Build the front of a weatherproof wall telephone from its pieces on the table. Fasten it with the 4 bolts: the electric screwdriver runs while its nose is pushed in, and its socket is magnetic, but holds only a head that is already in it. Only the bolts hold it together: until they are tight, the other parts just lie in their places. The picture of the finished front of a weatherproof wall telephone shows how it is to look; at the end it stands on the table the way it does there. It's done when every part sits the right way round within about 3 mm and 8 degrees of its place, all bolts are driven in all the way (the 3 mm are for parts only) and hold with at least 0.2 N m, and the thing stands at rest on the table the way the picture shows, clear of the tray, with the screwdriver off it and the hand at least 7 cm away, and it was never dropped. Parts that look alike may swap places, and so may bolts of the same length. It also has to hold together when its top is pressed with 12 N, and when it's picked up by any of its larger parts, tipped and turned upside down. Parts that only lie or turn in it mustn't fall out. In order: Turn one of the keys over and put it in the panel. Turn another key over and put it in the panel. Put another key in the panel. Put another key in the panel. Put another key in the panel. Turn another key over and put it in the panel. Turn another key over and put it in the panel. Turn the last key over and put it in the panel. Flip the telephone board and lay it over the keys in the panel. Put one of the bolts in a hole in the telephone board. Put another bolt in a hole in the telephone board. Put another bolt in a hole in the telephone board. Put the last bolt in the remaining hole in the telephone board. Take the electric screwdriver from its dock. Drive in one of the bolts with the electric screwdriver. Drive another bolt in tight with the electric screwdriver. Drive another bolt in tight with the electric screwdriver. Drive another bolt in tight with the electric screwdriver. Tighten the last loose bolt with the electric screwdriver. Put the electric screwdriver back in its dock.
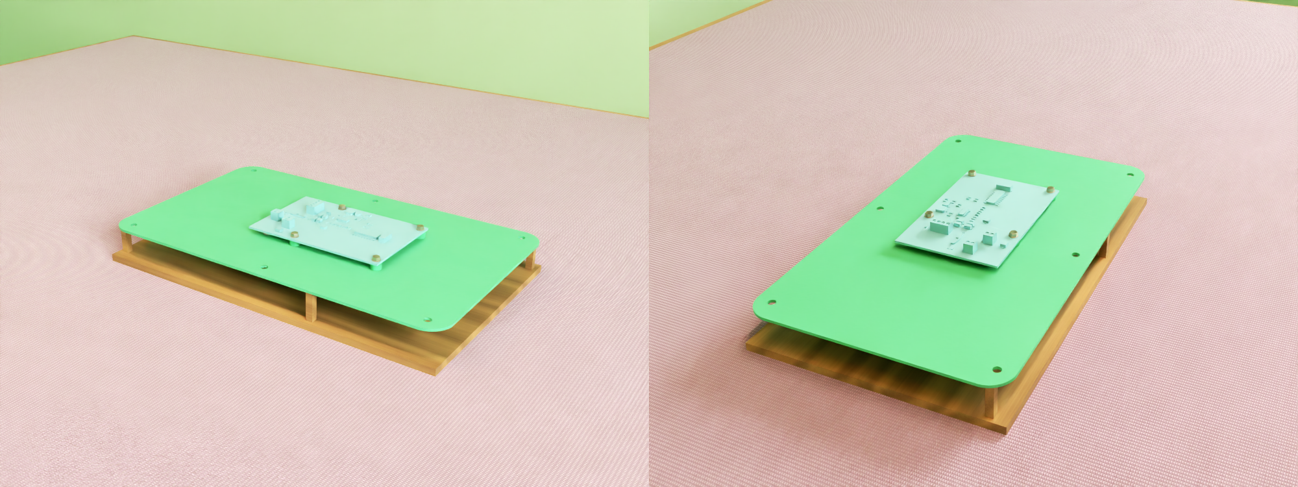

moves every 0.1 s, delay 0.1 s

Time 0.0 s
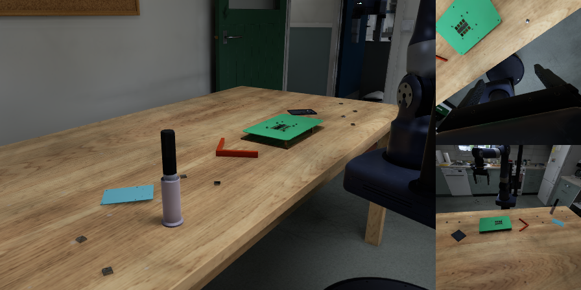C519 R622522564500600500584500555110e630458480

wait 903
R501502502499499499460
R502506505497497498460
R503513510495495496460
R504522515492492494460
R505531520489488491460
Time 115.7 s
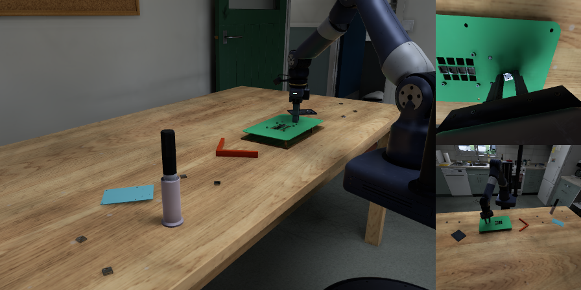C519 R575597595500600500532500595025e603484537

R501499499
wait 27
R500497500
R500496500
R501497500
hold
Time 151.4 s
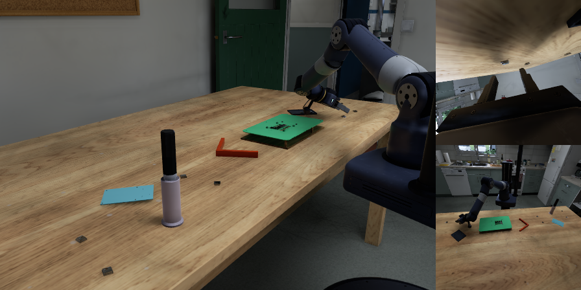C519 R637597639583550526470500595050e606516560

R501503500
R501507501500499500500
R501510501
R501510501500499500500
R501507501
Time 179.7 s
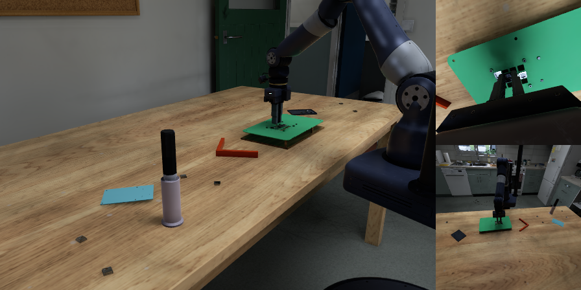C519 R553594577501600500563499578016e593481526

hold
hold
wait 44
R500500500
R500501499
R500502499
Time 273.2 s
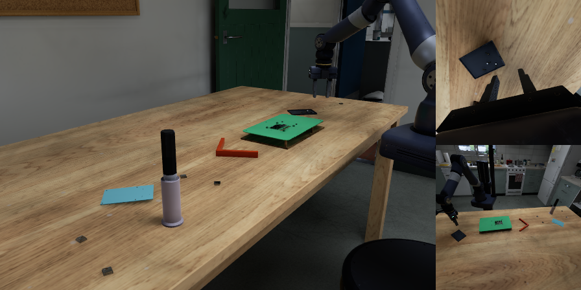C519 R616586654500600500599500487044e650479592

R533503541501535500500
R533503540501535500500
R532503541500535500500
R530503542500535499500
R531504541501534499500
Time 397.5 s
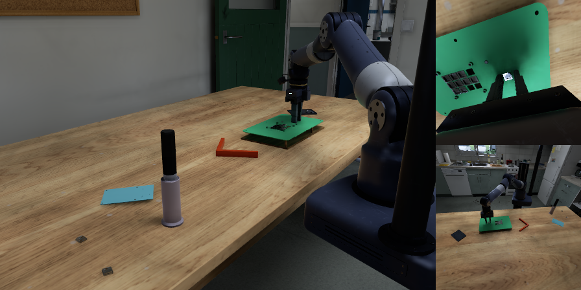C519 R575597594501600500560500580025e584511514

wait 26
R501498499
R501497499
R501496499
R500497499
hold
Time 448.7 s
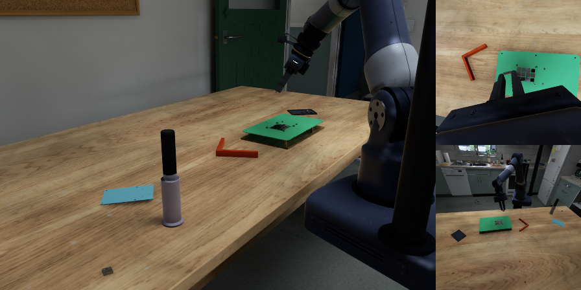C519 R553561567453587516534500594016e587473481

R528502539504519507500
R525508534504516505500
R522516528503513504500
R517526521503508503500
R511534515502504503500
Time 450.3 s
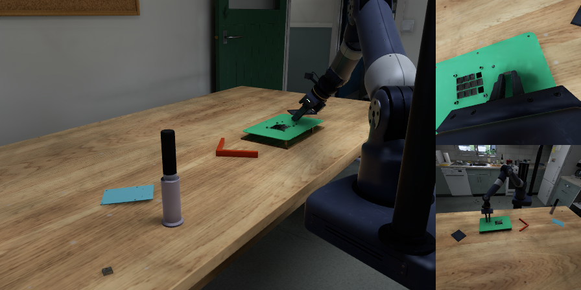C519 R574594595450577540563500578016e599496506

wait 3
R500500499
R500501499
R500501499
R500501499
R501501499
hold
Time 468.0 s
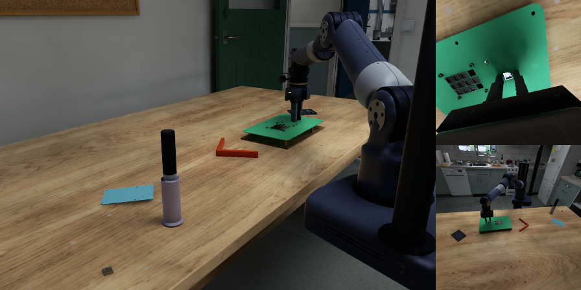C519 R575596594500600500563500577022e584511514

hold
R500499499500500500497
hold
R500500499500500500497
hold
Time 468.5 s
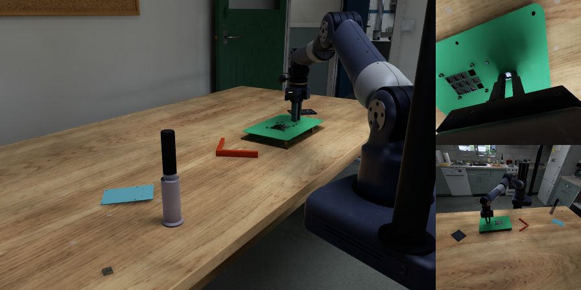C519 R575596594500600500563500577016e584511514

hold
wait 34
R501497499
R501494499500502500500
R500492498501509500500
R499490496501518500500
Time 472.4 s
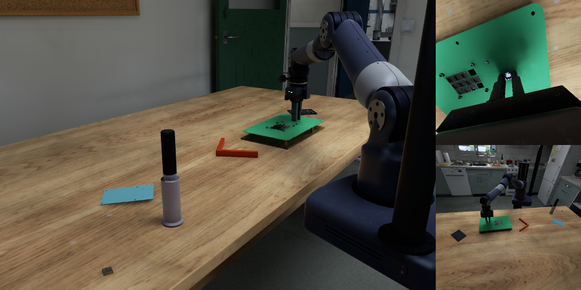C519 R575595594500600500564500577016e584511514

R497490494500529500500
R496491493500540500500
R496494492500548500500
R495496491500553500500
R495497491500554500500
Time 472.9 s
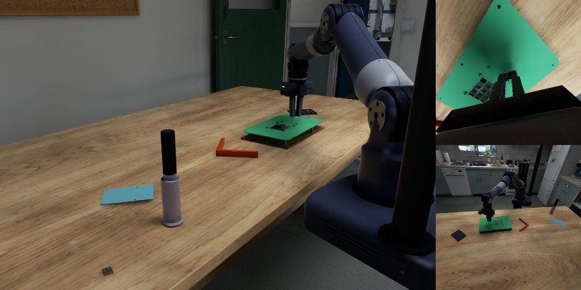C519 R573591591501600500599499515016e583505511

R495498491500555500500
R495499491500555501500
R495499491500555501500
R496498492500554500500
R495497492500555500500
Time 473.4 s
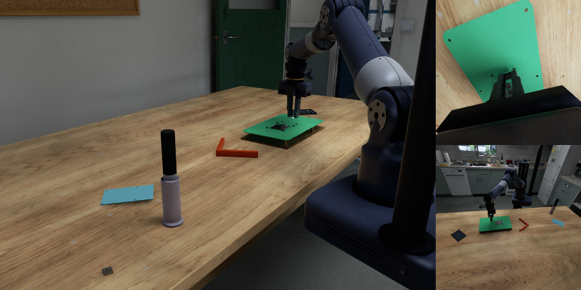C519 R570591587500600499563499422016e581501508

R495498491500555500500
R495499491500555500500
R495501491500551500500
R495502490500546500500
R495505489500537500500
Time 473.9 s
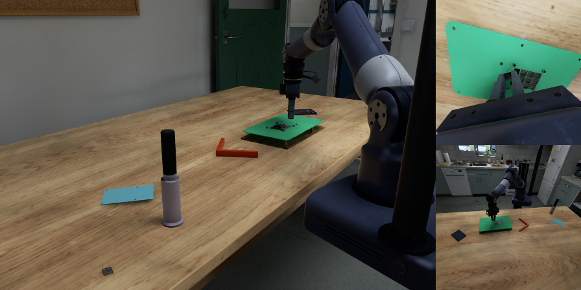C519 R567591582500600499469499405016e580497506

R496506491500526500500
R498506494500514500500
R499505496500506500500
R499503497
hold
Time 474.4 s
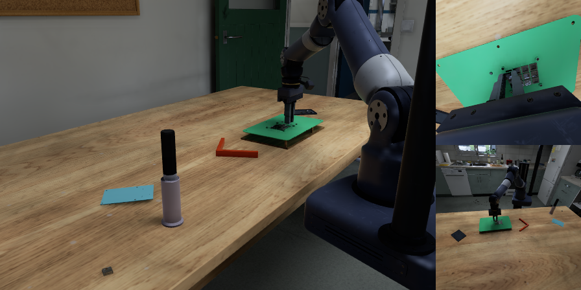C519 R565594579500600499438499422016e579497505

hold
hold
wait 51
R500501499
R500503499
R500503499
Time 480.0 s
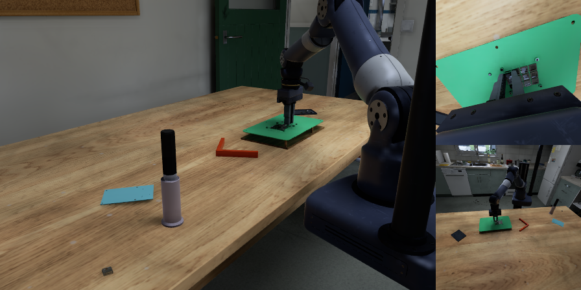C519 R565595579500600499438499421016e579497505

R500502499
R500502499
hold
R501500500
hold
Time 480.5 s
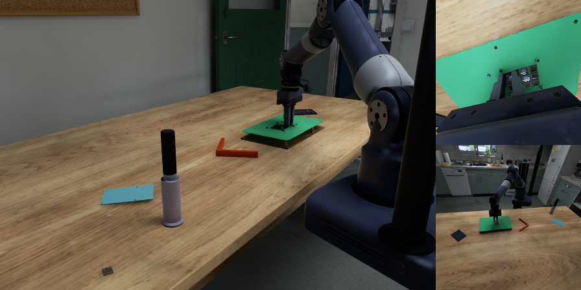C519 R565596579500600499438499421016e579497506

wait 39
R500500499
hold
R500500499
hold
hold
hold
hold
hold
hold
hold
hold
hold
hold
hold
hold
hold
hold
hold
hold
hold
hold
hold
hold
hold
hold
hold
hold
hold
hold
hold
hold
hold
hold
hold
hold
hold
hold
hold
hold
R500500499501500500505
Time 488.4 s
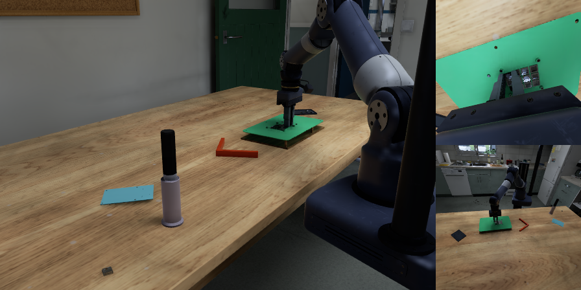C519 R565596579500600499438499421016e579498506

hold
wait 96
R500499499
R501497499
R501492498
R500483497500499500500
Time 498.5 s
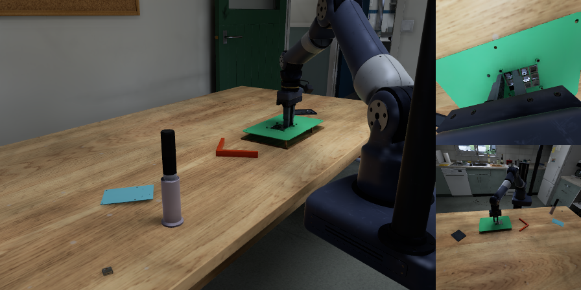C519 R565596578500600500438500421021e579496505

R497473496500497500529
R495462494500495500500
R494454491500493500500
R494450489500492500500
R493449490500492500500
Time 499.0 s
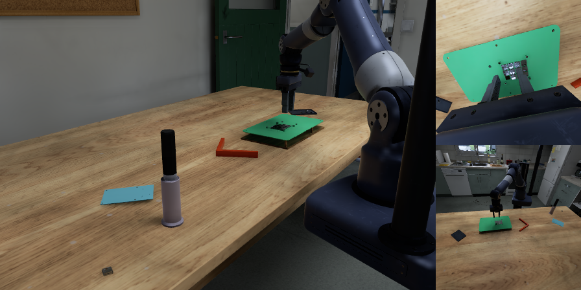C519 R563577575500600500445500416048e579487497

R493447490500492500500
R494449489500491500500
R495452487500490500500
R494458483499488501500
R491468479499484501500
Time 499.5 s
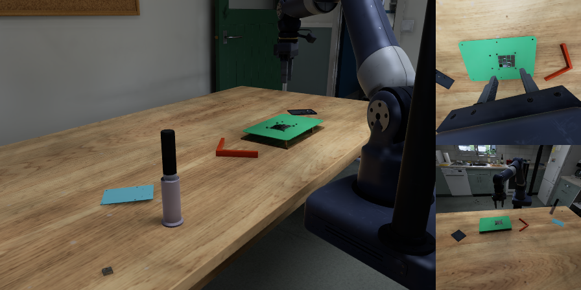C519 R559552570500600500459500409050e579479489

R488478474500479501500
R486487469500474502500
R484493466500471502500
R482497463500469502500
R481499462499469502500
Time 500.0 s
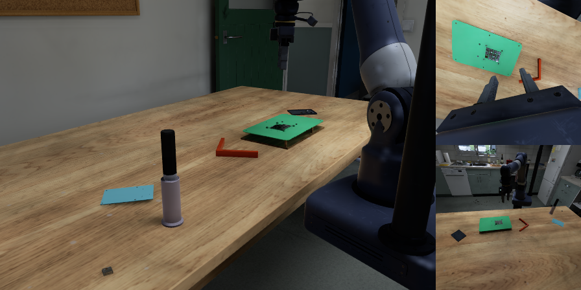C519 R552541556497600500501500400050e579470476

R481499461499469502500
R482499462499469502500
R483499462499469502500
R482499463498468502500
R482499463498468502500
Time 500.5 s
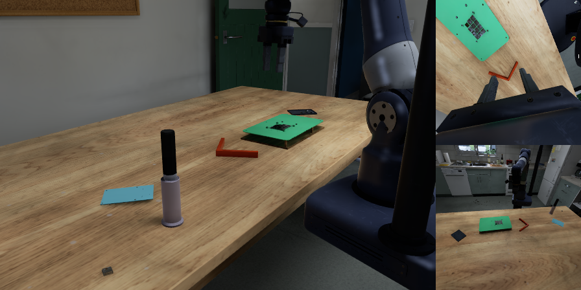C519 R540541533495600496562500421050e578463460

R483500464498468501500
R484499465498469501500
R484498466497469501500
R483499466497469501500
R483499465497469501500
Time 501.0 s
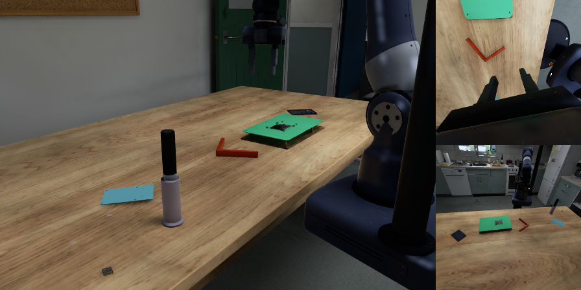C519 R530541516497599490594499465050e578462454

R483499464498469500500
R484499465498468500500
R485499466497468500500
R485499467497469500500
R484499467498469499500
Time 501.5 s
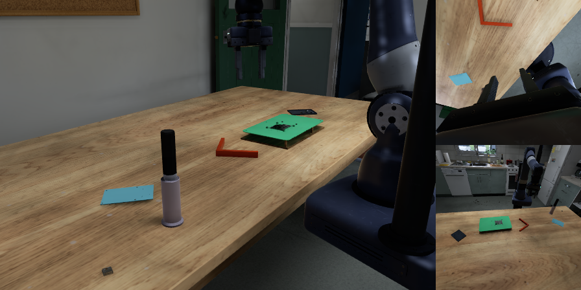C519 R520540497504599486597499525050e576461448

R483499466498469499500
R483500466498469499500
R483500467498469499500
R483499467498469499500
R482498468498469498500
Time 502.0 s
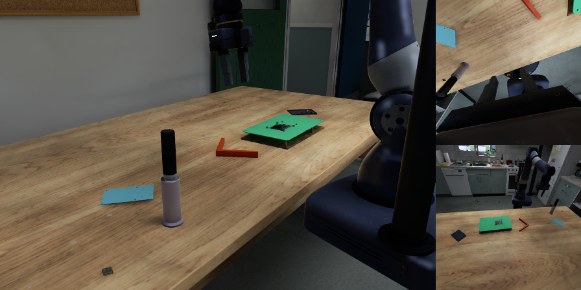C519 R509540477515598489561499579050e571461443

R481499468499469498500
R480500468499469498500
R481500468499469498500
R481501467499468498500
R482502468500469498500
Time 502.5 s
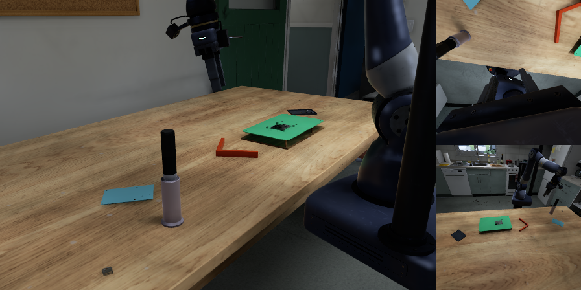C519 R499540461523597498511499599050e565463440

R481502469500469499500
R481501470500469499500
R481500470500469498500
R480500468501469498500
R480501467501469499500
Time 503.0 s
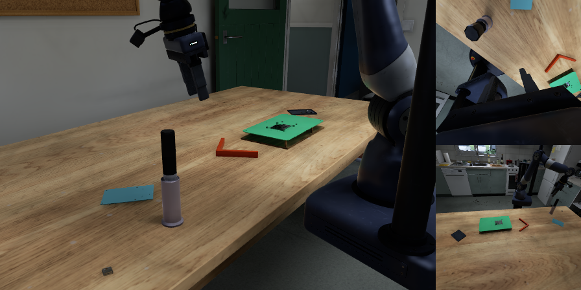C519 R486541442523596514447500585050e554466431

R481500466501469499500
R480499466501469499500
R479499467501469499500
R478499468502469500500
R478499467502469500500
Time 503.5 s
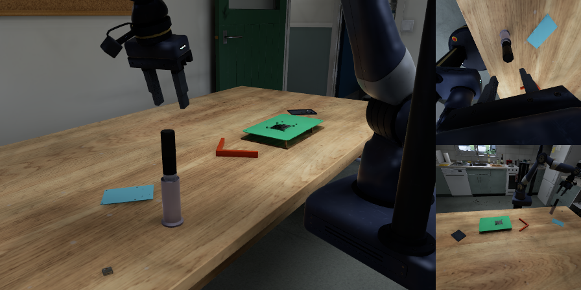C519 R475541425514595527411500546050e549469424

R478499467502469500500
R479499467502469500500
R480499467502470500500
R481501467502471501500
R483506470503474502500
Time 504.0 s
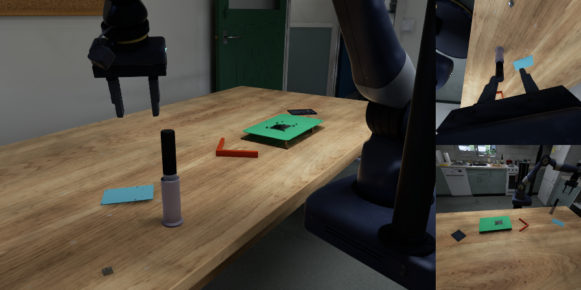C519 R462541407496594534401501488050e544474415

R485513476505479503500
R488521481507485504500
R493528487509492505500
R496533491511497506500
R496536493512499507500
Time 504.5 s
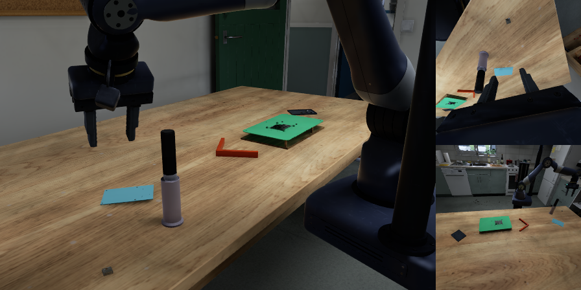C519 R454552394478587543411500455050e540480404

R496537494511500507500
R497538495511500507500
R498538494512500507500
R499538494512500507500
R497538494512500507500
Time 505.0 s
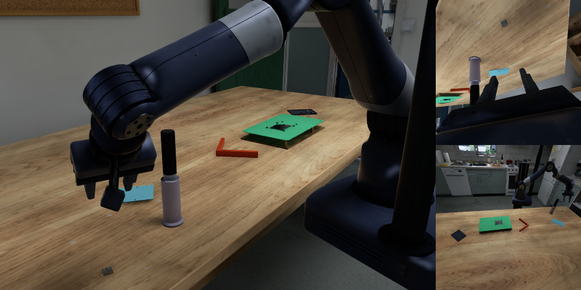C519 R452573390468572562411500454050e533492393

R496538493512500506500
R496537493511500506500
R497531494509500506500
R498525495508500505500
R499517497506499503500
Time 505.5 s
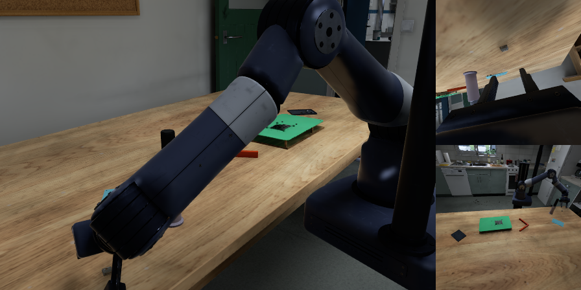C519 R450593387462554575411500454050e526511382

R501510499503499502500
R501504500501500501500
hold
hold
hold
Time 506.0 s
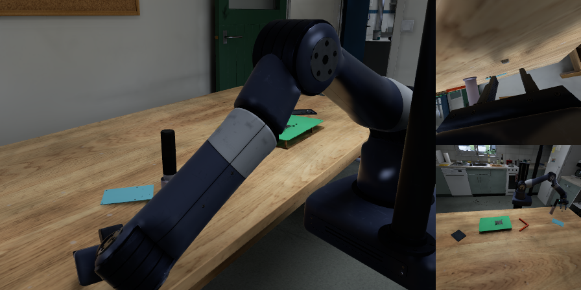C519 R450597386460550577411500454050e526514381

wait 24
R501502500500500500477
R500506499
R500510498500499500500
R500511498
R500508499500499500500
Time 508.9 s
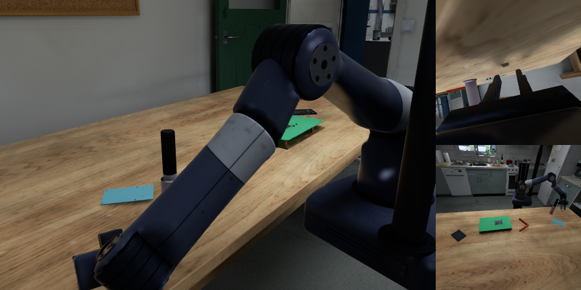C519 R450600385459550577412500453027e525517380

hold
hold
hold
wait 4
R501501500
R501502500
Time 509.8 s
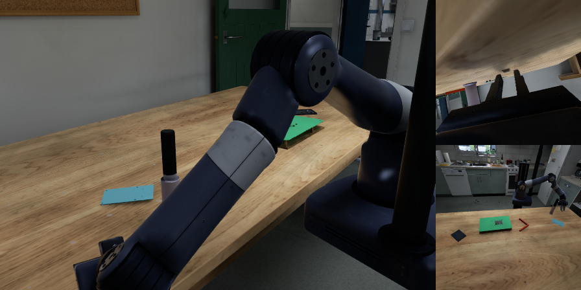C519 R449602385459550577412500453027e525518379

R501502500
R500502500
R500502500
R500501501
R500501501
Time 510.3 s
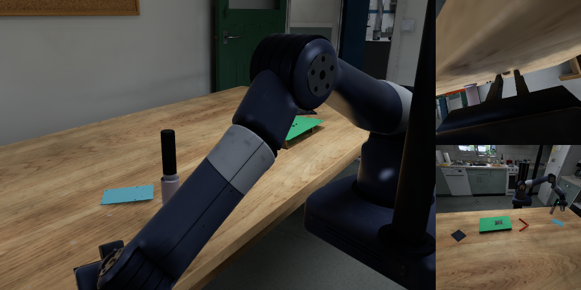C519 R449603384459550577412500453027e524519379

R501503501
R501499501
hold
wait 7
R500500501500500500497
R500500501500500500508
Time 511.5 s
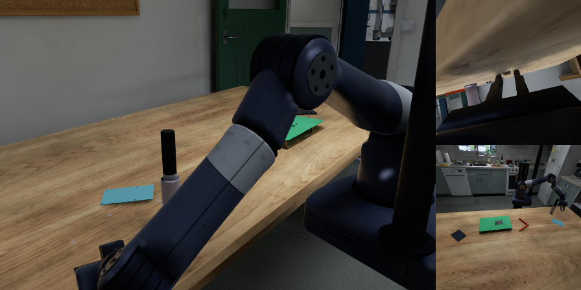C519 R449603385459550577412500453026e524519379

R501499501500500500508
R501499501500500500508
hold
R500500500500500500497
hold
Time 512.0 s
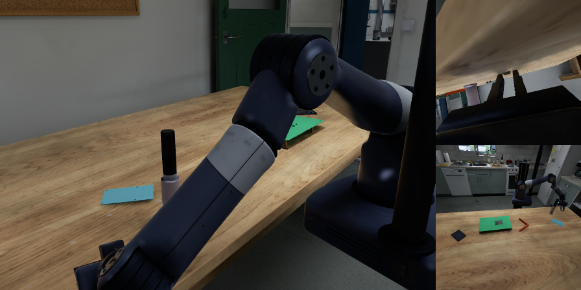C519 R449603385459550577412500453019e524519379

R501499501499500500497
hold
R500499501500500500497
hold
hold
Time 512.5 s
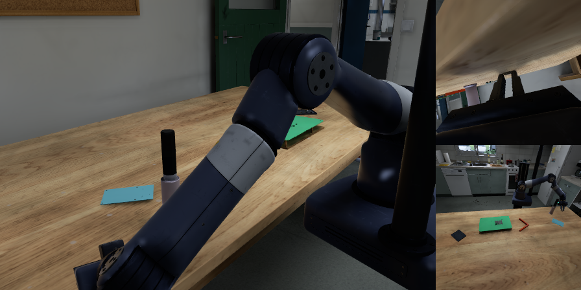C519 R449603385459550576412500453016e524519379

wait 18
R501498501
R501496501
R501491501
R501486501499500500500
R502478502497501499500
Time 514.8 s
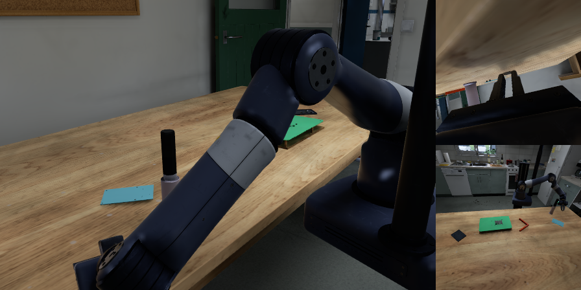C519 R450600385459550576412500453016e525517380

R502470504495501497500
R503461507492502495500
R504455510489503494500
R504452510487503494500
R504450510486503493500
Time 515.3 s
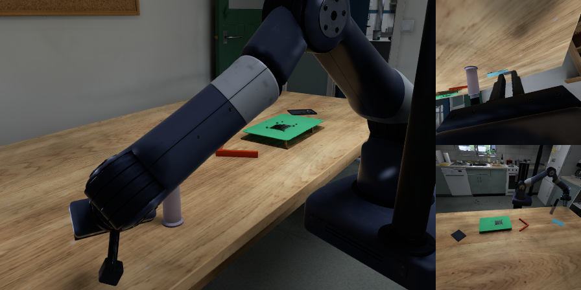C519 R451578388467566568410500456016e531497390

R506449510485504492500
R507450509485504492500
R506450510485504493500
R506453513485504494500
R508458518486506494500
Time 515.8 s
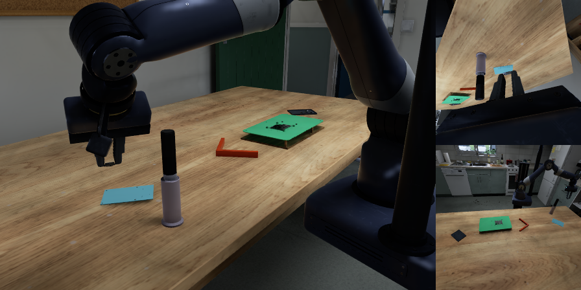C519 R454551394480586547407499463016e539481404

R512466524488509495500
R517477533490512496500
R523489540491514497500
R525496545492516498500
R526499547493518499500
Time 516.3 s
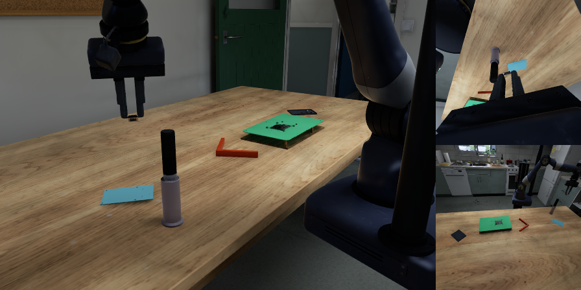C519 R463541409494594533402500482016e545473415

R527499547493518499500
R527498546493518500500
R528499547493518500500
R529500548493518500500
R529500548493518501500
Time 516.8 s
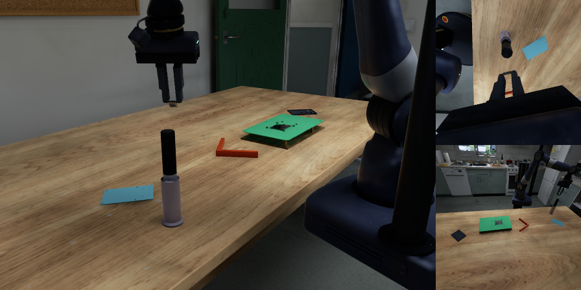C519 R478541435503598520401500516016e557465428

R529500548493518502500
R528501546494518502500
R527502545494518502500
R526502544494517503500
R527501545494518504500
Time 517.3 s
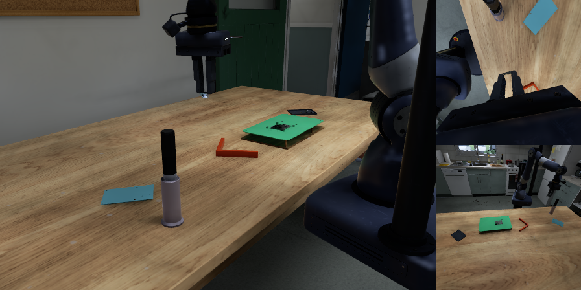C519 R494542460503600506413500549016e570461437

R528500546494518504500
R529499547495518504500
R528500547495518504500
R527500547496518505500
R527500546496517506500
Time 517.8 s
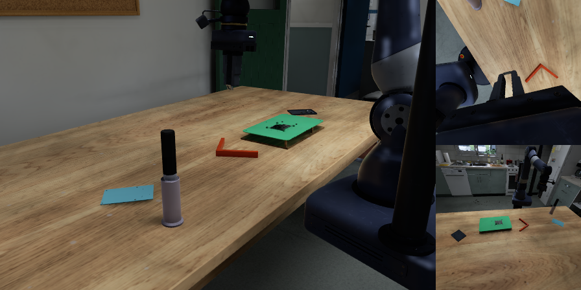C519 R511542488493600494437500578016e579459442

R528500546496518506500
R527501545497518506500
R526501544497518506500
R527500544498518506500
R526500545498517506500
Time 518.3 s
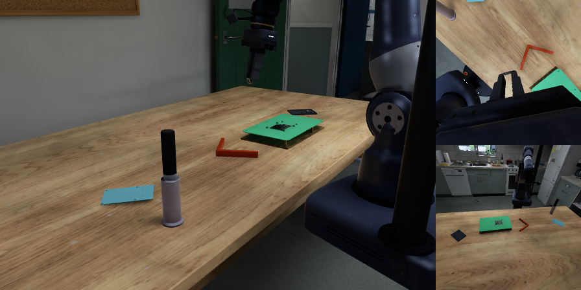C519 R526542512478597493467500594016e582460449

R527500546498517507500
R528500547499518507500
R527500546500518507500
R525500545500518507500
R525501544500518507500
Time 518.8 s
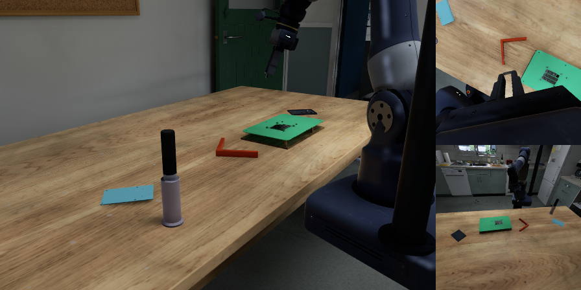C519 R540542535465594499497500600016e584462457

R525501543501518507500
R525501544502518507500
R526500545502518507500
R526500545502518507500
R525501544503518507500
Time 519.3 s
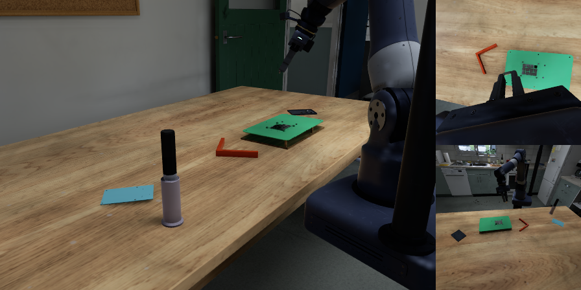C519 R554543559455588514531500595016e588466469

R525501544503518506500
R524502542503517506500
R521508537504515505500
R516516531504512504500
R510525523503507503500
